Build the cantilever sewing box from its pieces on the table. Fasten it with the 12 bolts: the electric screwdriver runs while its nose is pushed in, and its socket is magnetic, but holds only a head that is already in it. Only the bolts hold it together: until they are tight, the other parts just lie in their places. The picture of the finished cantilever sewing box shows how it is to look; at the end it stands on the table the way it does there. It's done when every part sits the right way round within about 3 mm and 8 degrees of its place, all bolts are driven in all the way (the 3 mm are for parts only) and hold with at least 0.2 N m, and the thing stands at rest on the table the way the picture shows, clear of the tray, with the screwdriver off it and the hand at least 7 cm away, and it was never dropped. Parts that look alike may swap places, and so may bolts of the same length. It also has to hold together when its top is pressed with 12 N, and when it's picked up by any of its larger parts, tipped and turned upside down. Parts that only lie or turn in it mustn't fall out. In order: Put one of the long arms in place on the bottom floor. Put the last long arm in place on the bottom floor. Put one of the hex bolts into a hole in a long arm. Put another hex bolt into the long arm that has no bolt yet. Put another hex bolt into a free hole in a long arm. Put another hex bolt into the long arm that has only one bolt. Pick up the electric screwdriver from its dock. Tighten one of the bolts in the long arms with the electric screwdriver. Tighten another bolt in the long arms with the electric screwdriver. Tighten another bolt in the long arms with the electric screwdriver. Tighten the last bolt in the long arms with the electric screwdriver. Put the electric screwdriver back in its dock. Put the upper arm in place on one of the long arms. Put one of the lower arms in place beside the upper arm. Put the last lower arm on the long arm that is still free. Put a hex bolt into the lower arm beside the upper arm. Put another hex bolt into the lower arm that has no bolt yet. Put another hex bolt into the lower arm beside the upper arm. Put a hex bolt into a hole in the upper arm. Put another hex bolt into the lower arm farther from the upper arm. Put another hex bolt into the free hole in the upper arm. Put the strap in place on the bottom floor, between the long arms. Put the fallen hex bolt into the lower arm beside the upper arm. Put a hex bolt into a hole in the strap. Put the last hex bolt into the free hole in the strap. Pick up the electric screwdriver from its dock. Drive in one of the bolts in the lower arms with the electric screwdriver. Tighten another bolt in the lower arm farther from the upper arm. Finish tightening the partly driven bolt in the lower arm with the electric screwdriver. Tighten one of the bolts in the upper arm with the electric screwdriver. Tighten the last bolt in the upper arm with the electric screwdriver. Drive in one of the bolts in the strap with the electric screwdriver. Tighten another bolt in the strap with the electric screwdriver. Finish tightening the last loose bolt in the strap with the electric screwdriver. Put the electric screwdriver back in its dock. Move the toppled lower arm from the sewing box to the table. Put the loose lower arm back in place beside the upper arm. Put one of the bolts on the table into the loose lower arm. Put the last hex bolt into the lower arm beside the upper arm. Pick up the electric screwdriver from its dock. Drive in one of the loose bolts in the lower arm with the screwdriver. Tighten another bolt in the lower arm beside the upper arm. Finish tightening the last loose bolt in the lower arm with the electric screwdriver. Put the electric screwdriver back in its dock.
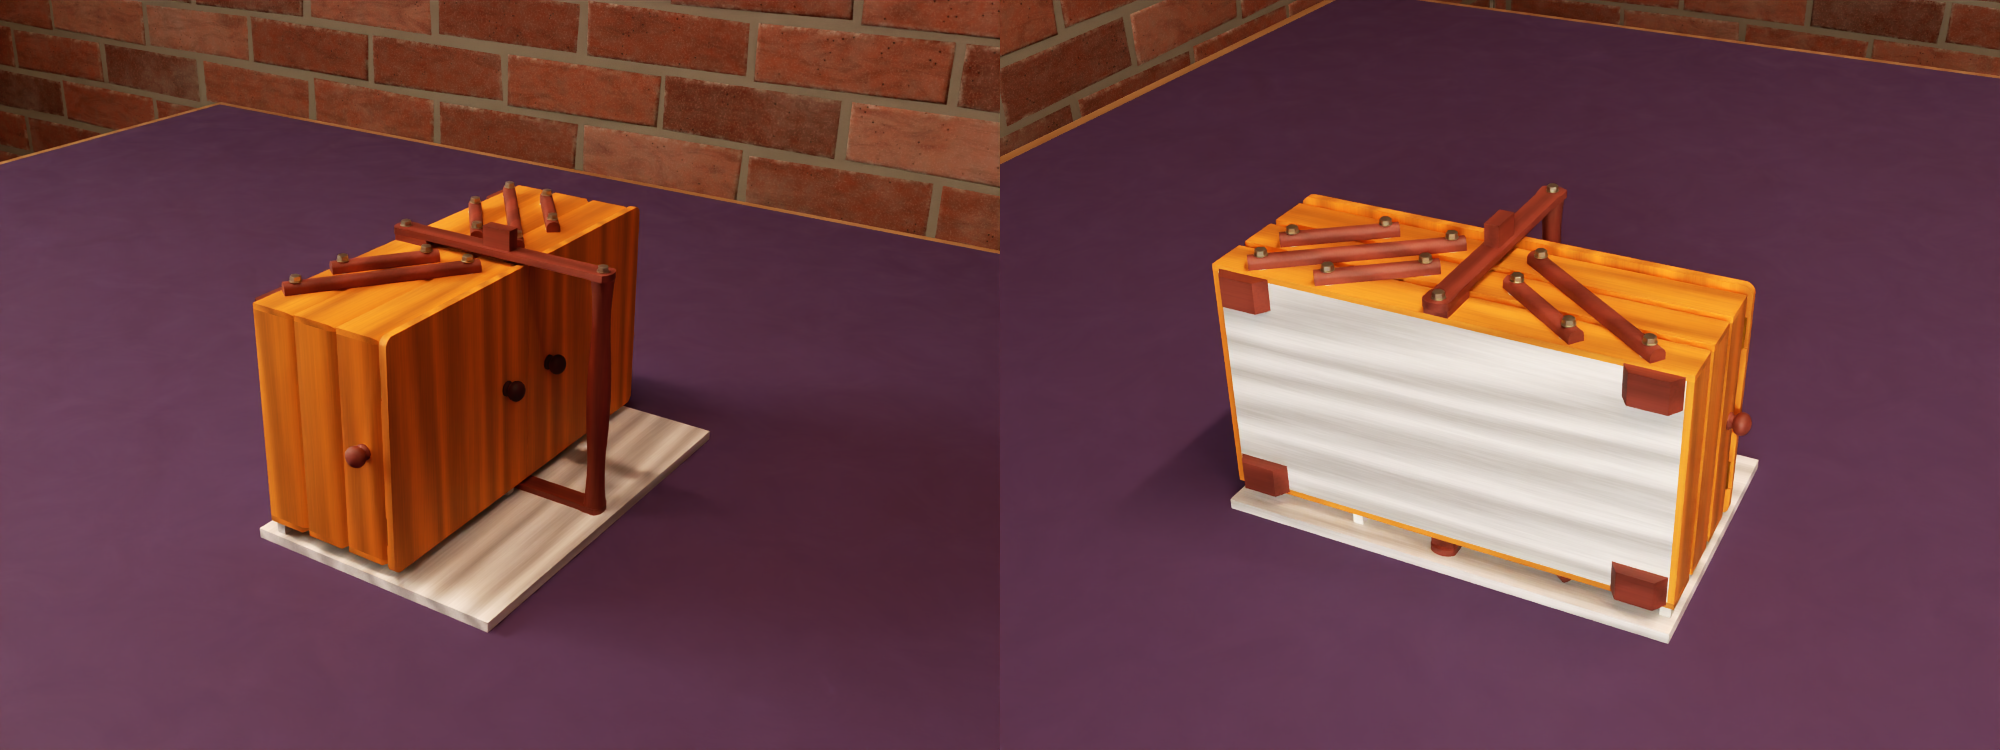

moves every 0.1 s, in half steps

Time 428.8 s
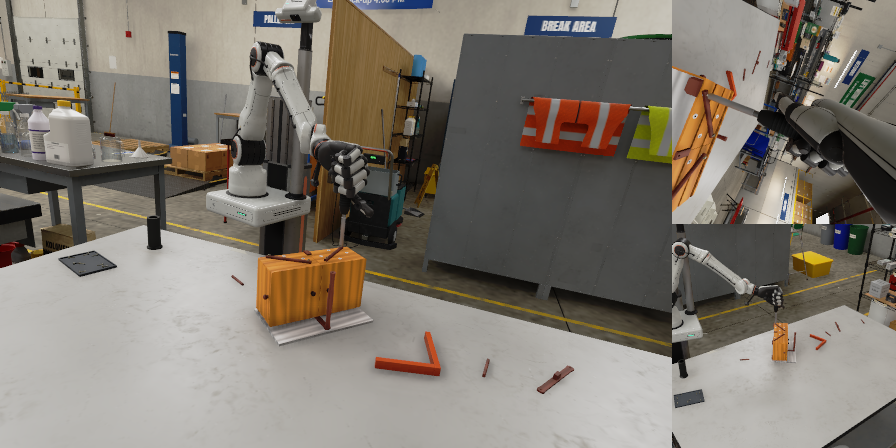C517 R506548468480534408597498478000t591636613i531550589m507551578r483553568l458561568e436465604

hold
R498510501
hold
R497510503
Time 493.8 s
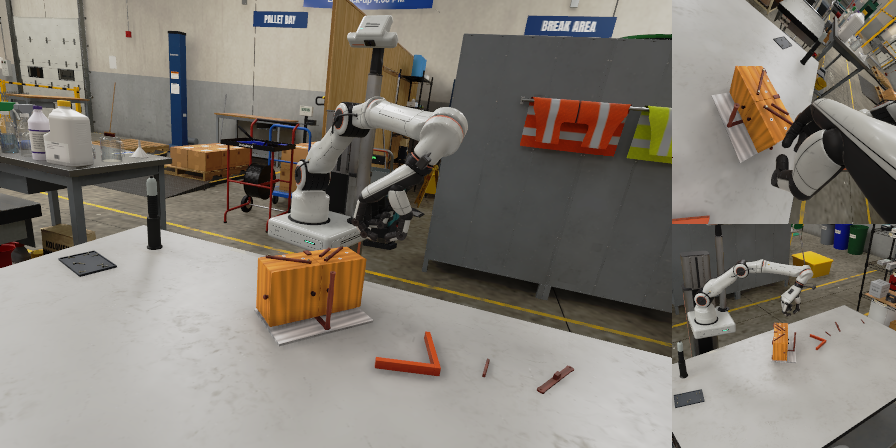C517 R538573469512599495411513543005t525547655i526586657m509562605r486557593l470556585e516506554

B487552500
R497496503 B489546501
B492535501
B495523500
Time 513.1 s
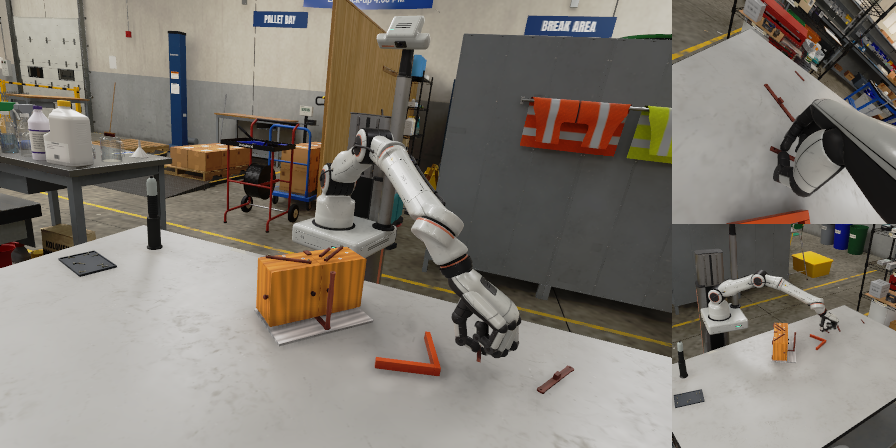C517 R589615425499600500588501453000t524554655i526577657m509562597r486559586l469557578e528521532

R446448534508500502500
R439442538508500502500
R436440541510498503500
R431442544510498503500
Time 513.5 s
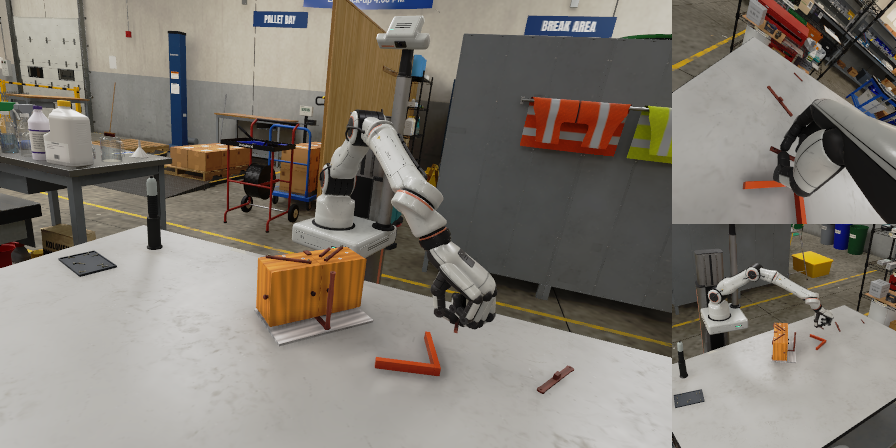C517 R577604432498600505588504453000t524554655i526577657m509562596r485559585l469558577e522509538

R430444546508500502500
R430444548
R429442550506500502500
R427444549
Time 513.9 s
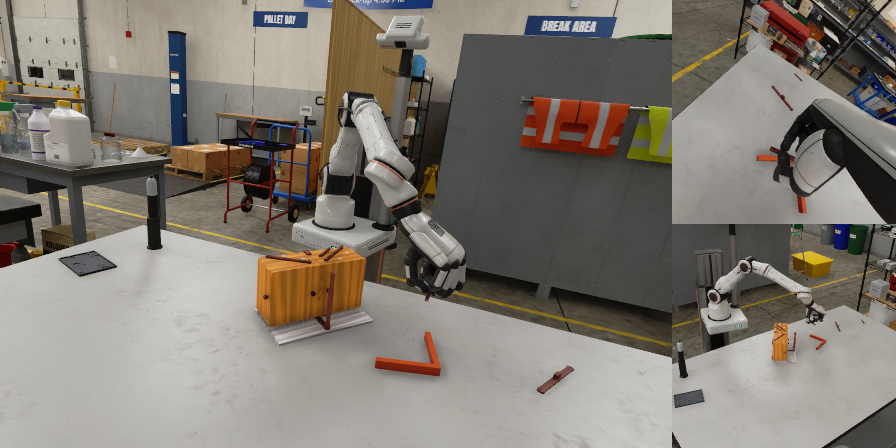C517 R560590443498600509588506453000t524554655i526577657m509562596r485559585l469558577e515498548

R425446549
R427452549501500502500
R427456549
R425462549499498504500
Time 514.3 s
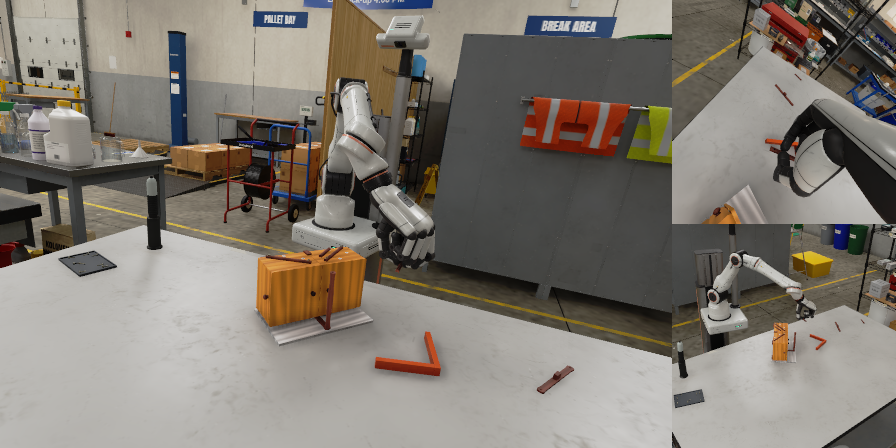C517 R544580453497600508588506453000t524554655i526577657m509562596r485559585l469558577e509488559

R421468552498498506500
R421478558498498506500
R423490559498496508500
R430500554498496508500
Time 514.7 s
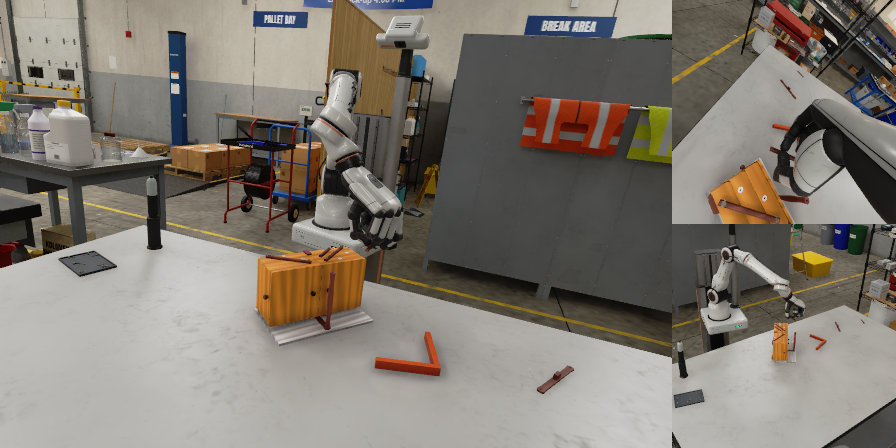C517 R526576465493600505588508454000t524554655i526577657m509562596r485559585l469558577e504481572

R438508550500496508500
R448516542502496509500
R462524534502496507500
R480530520
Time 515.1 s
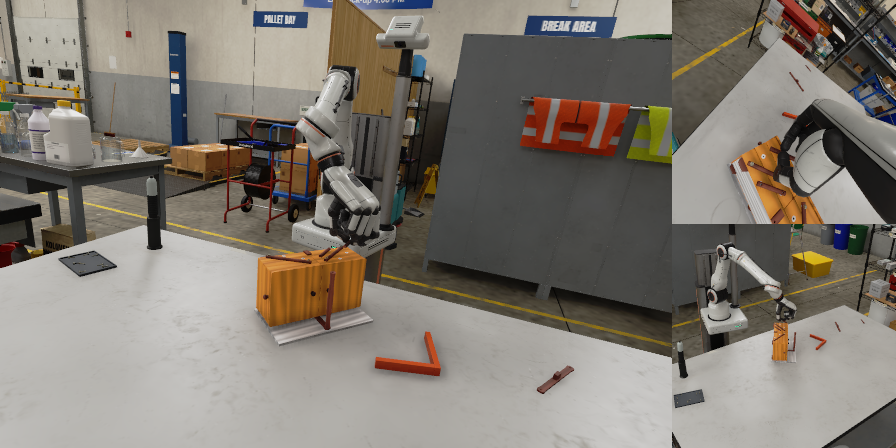C517 R515579474489599504589512456000t524554655i526577657m509562596r485559585l469558577e503479578

R494528509
R498516501
hold
R499498502
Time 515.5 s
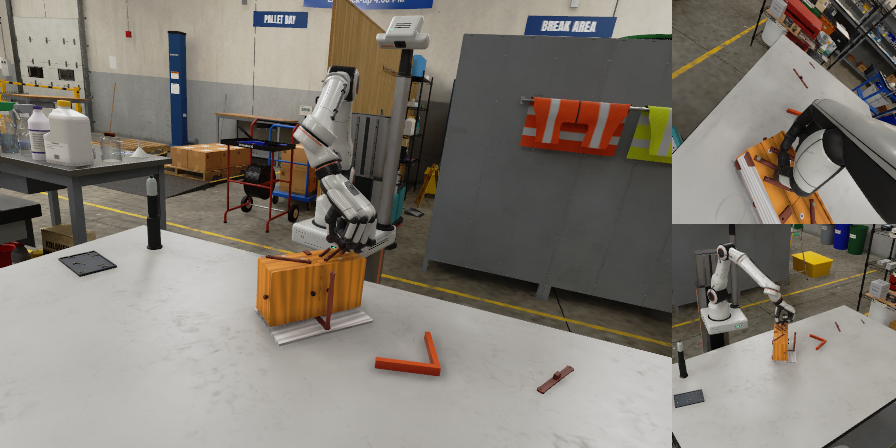C517 R514583474488599505589513457000t524554655i526577657m509562596r485559585l469558577e502479577

hold
hold
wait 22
Rt502504498
hold
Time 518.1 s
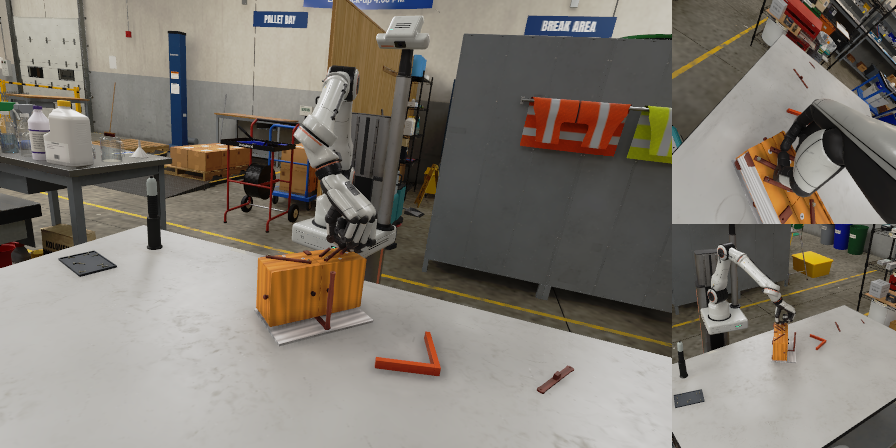C517 R514583474488599505589513457000t524554655i526577657m509562596r485559585l469558577e502479577

hold
hold
Rt500504498
hold
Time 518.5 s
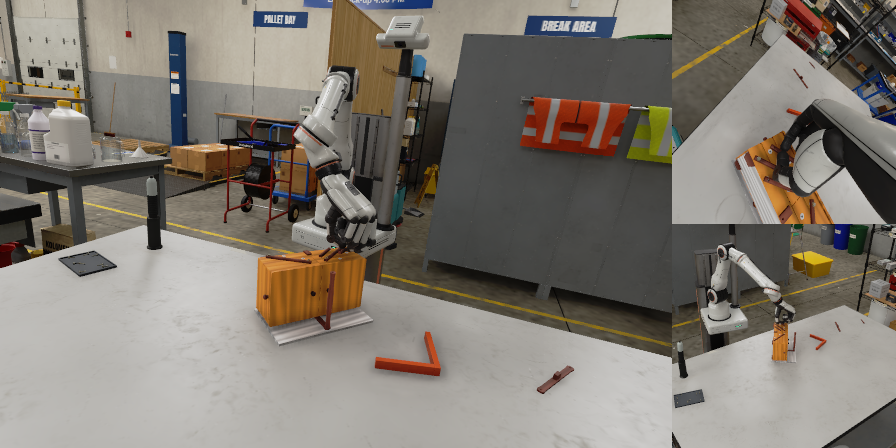C517 R514583474488599505589513457000t525554655i526577657m509562596r485559585l469558577e502479577

R497502503500504500500
R497506503500508500500
R497510503498508499500
R497510503498508499500
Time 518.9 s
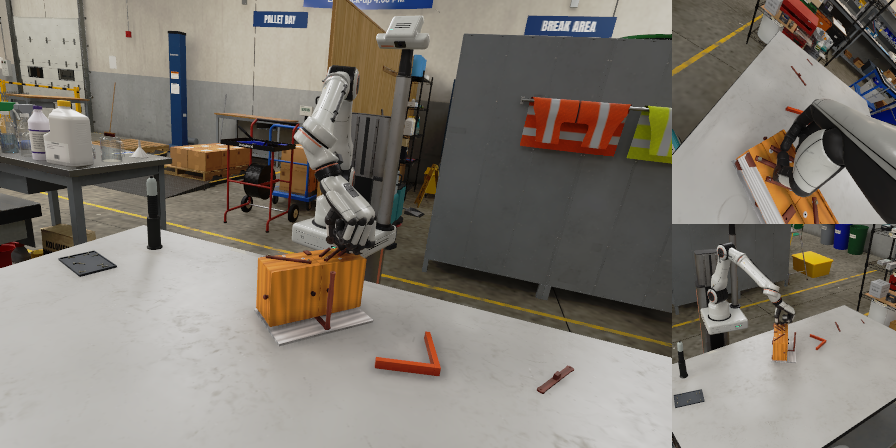C517 R514585474488599505587513453000t525554655i526577657m509562596r485559585l469558577e502479578

R498508506
R499504504
hold
hold
